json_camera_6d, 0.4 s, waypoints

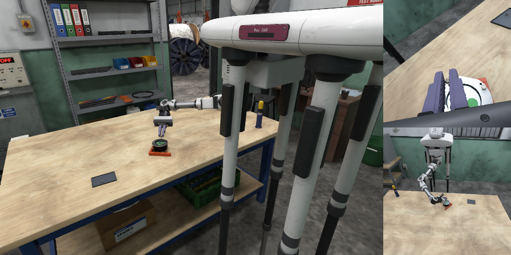R -176 40 1257, -6 80 -60, -100 -1 8, 8. Base. Camera 678, -2 -91 -42
{"arm": {"position": [-0.176, 0.040, 1.257], "rotation": [-0.062, -0.601, -0.797, -0.997, -0.007, 0.083], "gripper": 0.008}, "base": [0.000, 0.000, 0.000]}

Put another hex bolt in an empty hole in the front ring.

{"arm": {"position": [-0.151, 0.043, 1.285], "rotation": [-0.132, -0.700, -0.702, -0.956, -0.098, 0.277], "gripper": 0.000}, "base": [0.000, 0.000, 0.000]}
